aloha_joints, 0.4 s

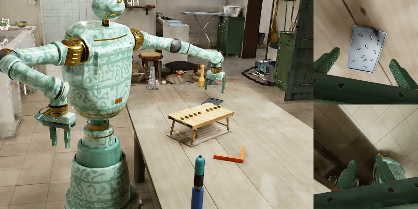R joints 77 99 -80 103 -117 93 51, 337 -562 938, 0 0 -100, -96 -26 0, 44. L joints 62 73 -68 45 118 -88 -93, 396 696 847, 0 0 -100, 100 2 0, 109. Torso joints 315. Base. Camera 1243 -1329 1507, -51 79 -34, 84 55 2
[1.086, 1.273, -1.192, 0.792, 2.052, -1.537, -1.618, 0.99, 1.337, 1.725, -1.402, 1.796, -2.049, 1.629, 0.893, 0.40, 0.315, 0.000, 0.000, 0.000]

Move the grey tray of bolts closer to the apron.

[1.033, 1.207, -1.305, 0.761, 2.071, -1.357, -1.669, 0.99, 1.339, 1.728, -1.399, 1.799, -2.050, 1.632, 0.891, 0.40, 0.314, 0.000, 0.000, 0.000]
